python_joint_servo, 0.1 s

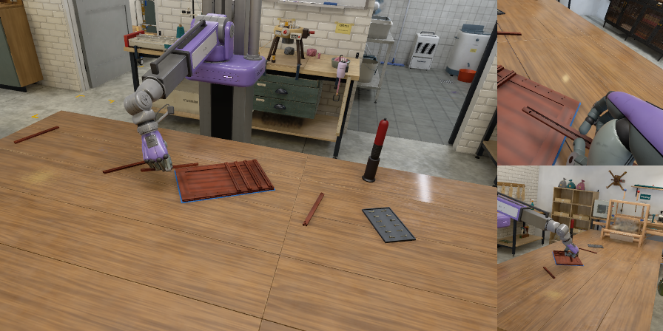R joints 1 79 166 31 -65 -34, 711 100 65, -31 20 -93, 85 50 -17, 0, tips 18 37 104, 19 59 104, 7 33 76, -8 29 68, -17 31 61. Torso joints 655. Base. Camera 1568 569 663, -83 -20 -52, -26 96 5
arm.servo_j([0.017, 1.370, 0.166, 0.549, -1.137, -0.591])
arm.gripper.move(0.000)
arm.move_thumb(0.018, 0.037, 0.104)
arm.move_index(0.019, 0.059, 0.104)
arm.move_middle(0.007, 0.033, 0.076)
arm.move_ring(-0.008, 0.029, 0.068)
arm.move_little(-0.017, 0.031, 0.061)
torso.move(0.655)
base.move(0.000, 0.000, 0.000)

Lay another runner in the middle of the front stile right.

arm.servo_j([-0.045, 1.373, 0.152, 0.484, -1.022, -0.368])
arm.move_thumb(0.018, 0.040, 0.101)
arm.move_index(0.019, 0.056, 0.102)
arm.move_middle(0.007, 0.033, 0.075)
arm.move_ring(-0.009, 0.029, 0.067)
arm.move_little(-0.016, 0.031, 0.061)
